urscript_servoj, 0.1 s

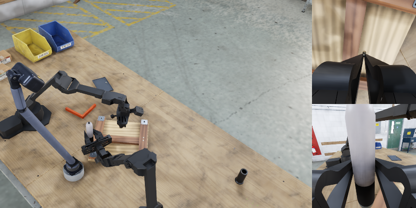R joints 85 11 129 -170 53 -7, 133 35 187, 23 97 3, 97 -23 0, 32. L joints 58 40 55 0 84 17, 341 11 84, 0 0 -100, 66 75 0, 2. Camera -453 -778 1339, 59 43 -69, 66 -74 10
servoj([1.4826, 0.1935, 2.2564, -2.9644, 0.9215, -0.1181]) # right
rq_move(132) # right
servoj([1.0203, 0.7067, 0.9632, 0.0034, 1.4718, 0.2966]) # left
rq_move(248) # left

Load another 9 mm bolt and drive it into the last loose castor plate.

rq_move(174) # right
servoj([1.0735, 0.7310, 0.9568, 0.0040, 1.4608, 0.4595]) # left
rq_move(255) # left
